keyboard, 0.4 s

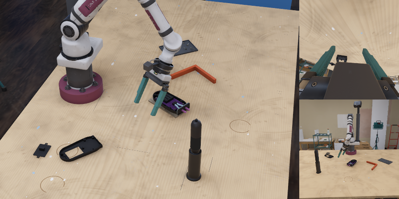R -24 1072 1378, -39 88 -29, 64 3 -77, 80. Camera 1160, -1 60 80, 100 1 0

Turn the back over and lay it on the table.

> a78 f8 s58 k13 e2 j15
